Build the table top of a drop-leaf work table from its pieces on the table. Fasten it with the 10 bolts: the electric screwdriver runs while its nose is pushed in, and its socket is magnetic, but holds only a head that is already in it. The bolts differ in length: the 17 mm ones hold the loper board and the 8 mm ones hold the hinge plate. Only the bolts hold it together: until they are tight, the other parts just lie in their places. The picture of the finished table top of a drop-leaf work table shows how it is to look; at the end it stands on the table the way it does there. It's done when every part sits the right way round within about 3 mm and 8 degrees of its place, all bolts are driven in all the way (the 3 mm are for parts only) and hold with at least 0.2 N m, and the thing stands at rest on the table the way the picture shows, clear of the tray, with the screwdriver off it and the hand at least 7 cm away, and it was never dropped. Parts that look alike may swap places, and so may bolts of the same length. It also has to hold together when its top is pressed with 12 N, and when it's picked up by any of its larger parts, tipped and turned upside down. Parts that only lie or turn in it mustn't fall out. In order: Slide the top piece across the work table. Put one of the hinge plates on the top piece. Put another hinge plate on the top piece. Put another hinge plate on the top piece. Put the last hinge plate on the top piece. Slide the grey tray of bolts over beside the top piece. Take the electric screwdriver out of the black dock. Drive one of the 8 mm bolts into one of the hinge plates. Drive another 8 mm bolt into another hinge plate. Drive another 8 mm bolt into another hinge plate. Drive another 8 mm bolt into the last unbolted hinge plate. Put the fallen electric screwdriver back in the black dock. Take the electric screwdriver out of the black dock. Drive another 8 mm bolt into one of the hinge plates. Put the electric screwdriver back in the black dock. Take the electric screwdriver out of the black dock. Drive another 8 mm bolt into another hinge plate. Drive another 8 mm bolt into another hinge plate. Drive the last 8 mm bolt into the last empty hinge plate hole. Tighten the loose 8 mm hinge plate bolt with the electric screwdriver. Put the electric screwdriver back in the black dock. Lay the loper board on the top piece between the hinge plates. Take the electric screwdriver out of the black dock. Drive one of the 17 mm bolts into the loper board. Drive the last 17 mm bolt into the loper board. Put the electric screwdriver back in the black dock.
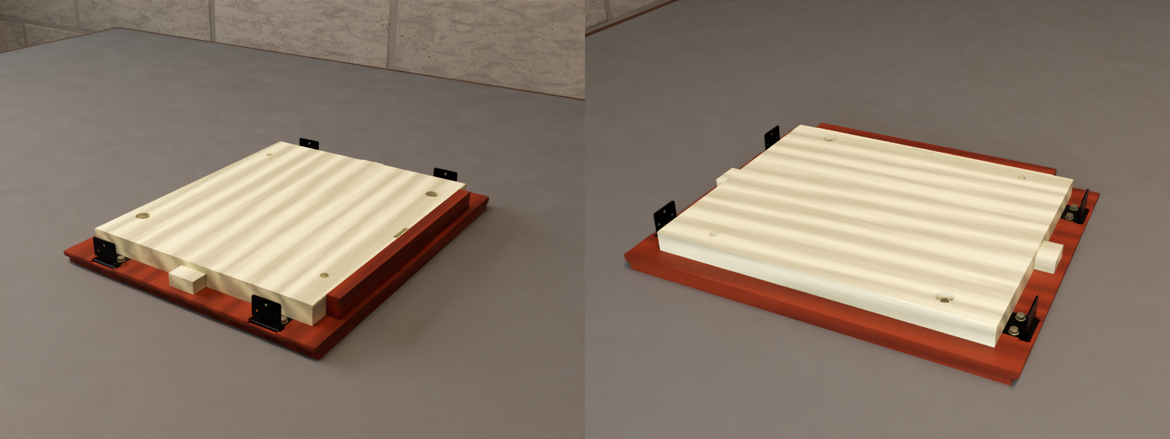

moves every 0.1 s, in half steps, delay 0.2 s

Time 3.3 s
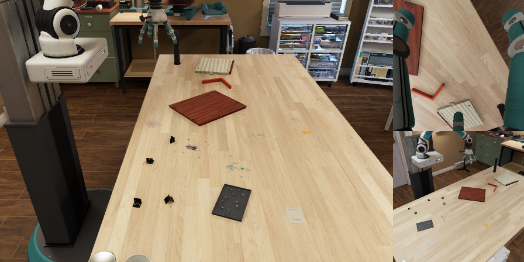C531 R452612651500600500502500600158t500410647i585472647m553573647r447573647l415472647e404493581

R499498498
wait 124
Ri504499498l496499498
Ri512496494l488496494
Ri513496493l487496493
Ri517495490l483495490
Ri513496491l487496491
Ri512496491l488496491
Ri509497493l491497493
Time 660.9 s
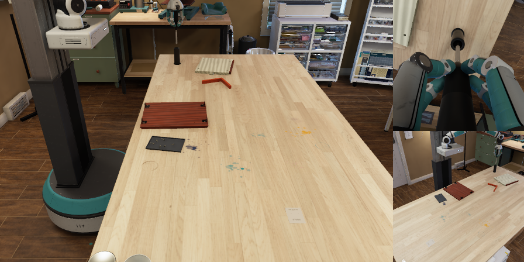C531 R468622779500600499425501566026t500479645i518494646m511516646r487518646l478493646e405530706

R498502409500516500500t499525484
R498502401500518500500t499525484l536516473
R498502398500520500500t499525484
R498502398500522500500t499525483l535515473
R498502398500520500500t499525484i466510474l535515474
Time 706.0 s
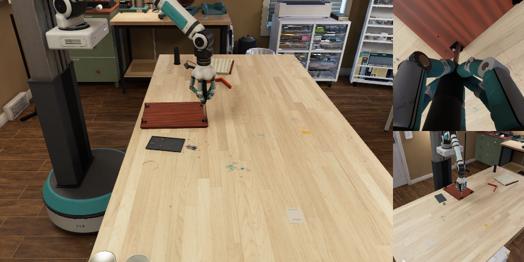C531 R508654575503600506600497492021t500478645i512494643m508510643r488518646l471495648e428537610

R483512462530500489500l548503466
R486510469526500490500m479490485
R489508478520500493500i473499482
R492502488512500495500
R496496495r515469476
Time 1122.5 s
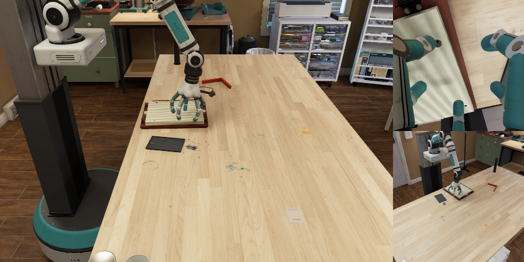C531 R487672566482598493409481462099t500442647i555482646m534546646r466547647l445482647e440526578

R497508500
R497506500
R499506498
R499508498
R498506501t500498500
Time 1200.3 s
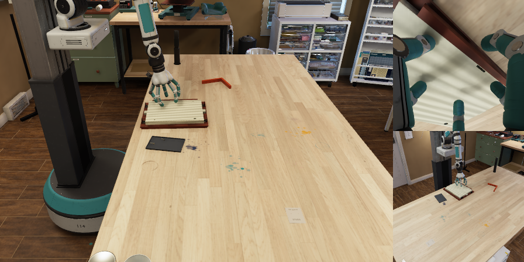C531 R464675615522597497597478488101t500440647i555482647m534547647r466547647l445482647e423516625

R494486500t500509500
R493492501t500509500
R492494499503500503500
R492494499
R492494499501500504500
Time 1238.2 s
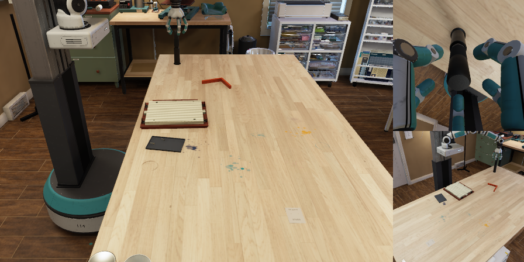C531 R469636782499600498470498405072t500455647i542486646m526536646r474536646l458486646e408537709

R496562495t500509497i489503497m493491497r507491497l511503497
R496546495t500514496i482506494m489485494r511484494l518506494
R497530497t500513496i483506494m489485494r511485494l517506494
R497514497t500493502i508498503m505506503r495507503l492498503
hold
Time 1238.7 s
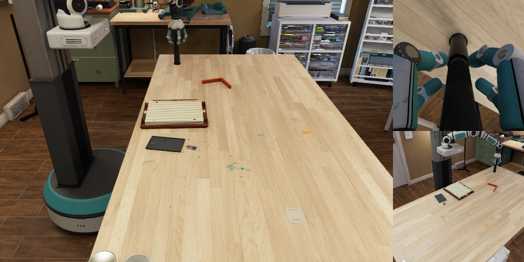C531 R469652782499600499470499405044t500468644i528491642m517524642r483523643l472491642e409546711

hold
Rt500497501
hold
R499498498
R499500498m500501500
R499504498
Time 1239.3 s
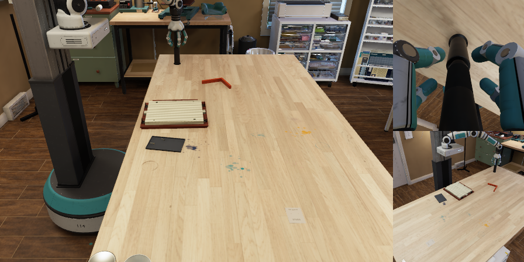C531 R469654782499600499470499405065t500459646i539488646m524532647r476533647l461488646e409547711

R499506498
R497506497
R497504497
R497506497
hold
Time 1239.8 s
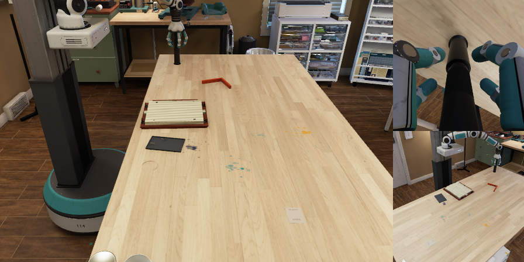C531 R469655782499600499470499405066t500459646i539488646m524533647r476533647l461488646e410549711

R497498497
hold
hold
hold
hold
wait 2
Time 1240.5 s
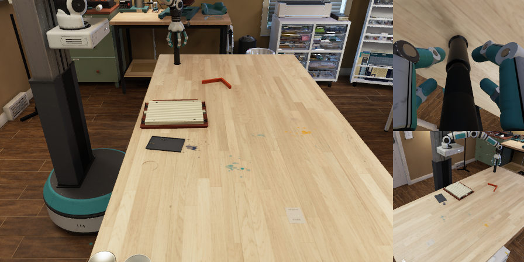C531 R469655782499600499470499405066t500459646i539488646m524533647r476533647l461488646e410549711

R497498497t500502500i498500500m498498500r502498500l502500500
Rt500504500i496501500m497496500r503496500l504501500
Rt500504500i496501500r503496500l504501500
Rt500504500i496501500m497496500r503496500l504501500
Rt500504500i496501500m497496500r503496500l504501500
Rt500504500i496501500m497496500r503496500l504501500
Rt500504500i496501500m497496500r503496500l504501500
Rt500504500i496501500m497496500r503496500l504501500
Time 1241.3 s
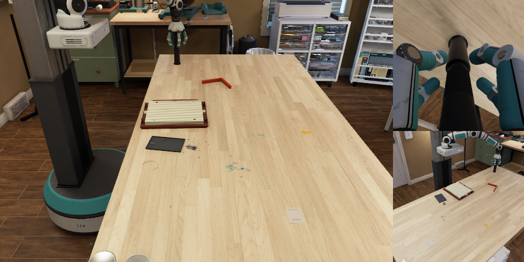C531 R469655782499600499470499405055t500464646i534489646m520529647r480529647l466489646e410549711

Rt500504500i496502500m497496500r503496500l504502500
Rt500504500i496502500m497496500r503496500l504502500
Rt500504500i496502500m497496500r503496500l504502500
Rt500504500i496501500m497496500r503495500l504501500
Rt500504500i495501500m497495500r503495500l505501500
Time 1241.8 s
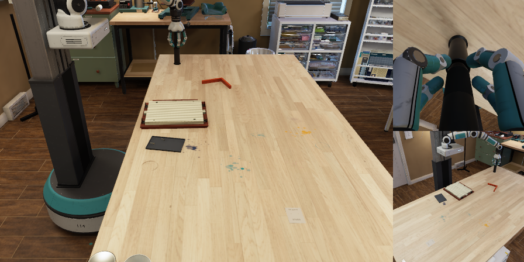C531 R469655782499600499470499405039t500471646i528491646m516522647r484522647l472491646e410549711

Rt500504500i495501500m497495500r503495500l505501500
Rt500504500i495501500m498497500r500500499l505501500
Rt500499500i495502500m500500499r500500499l501500500
Rt500502499i497501498m496495497r504495497l504501498
Rt500513494i483506490m487482489r513481489l519506490
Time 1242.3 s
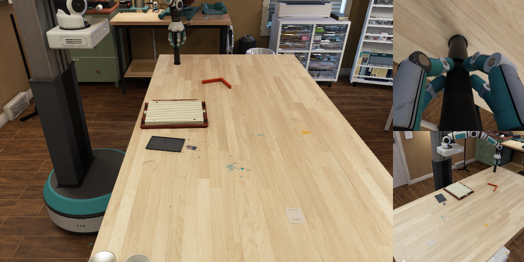C531 R469655782499600499470499405030t500477647i522493647m513518648r487518648l477492647e410549711

Rt500523487i470510479m480472478r521471478l531510479
Rt500527483i465512473m477468471r523468471l536512472
hold
Rm477469471
Ri466511474
hold
R497496500
R499484498
R499468498
R497446497
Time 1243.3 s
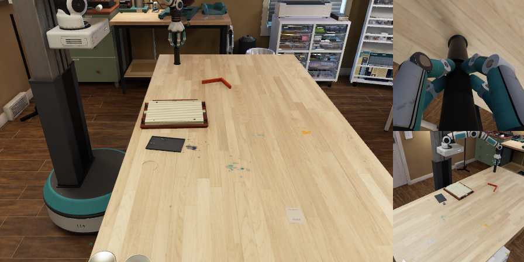C531 R469655782499600499470499405025t500479646i519494646m512516647r488517646l479493646e410549711

R495428497
R495412497
R497404497500500497500
R497406497i467511474
R497418497
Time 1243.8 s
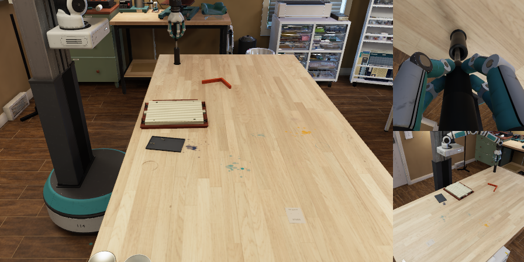C531 R469638782500600499470499405025t500478646i519494646m512516646r488517646l479493646e408539709

R497440497
R499458498
R499478498l536511473
hold
R497496497r523468471
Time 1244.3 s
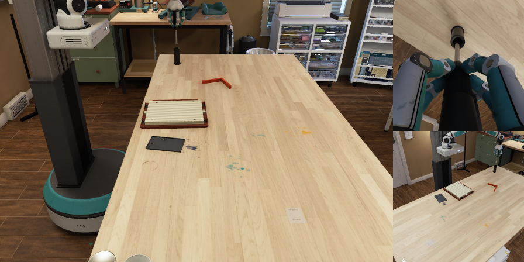C531 R469622782501600499470500405025t500478646i519494646m512516646r488517646l479493646e405530707

Rt500526483
hold
hold
Ri467511475
hold
hold
Rm477469470
hold
hold
hold
hold
hold
Rr522468470
hold
hold
hold
hold
hold
hold
hold
Rr523468470
hold
hold
Ri467511476
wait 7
Rl535510474
hold
hold
Ri468511476
hold
hold
hold
hold
hold
Rl535511474
hold
hold
R497496487502496499500
R498498464502486499500
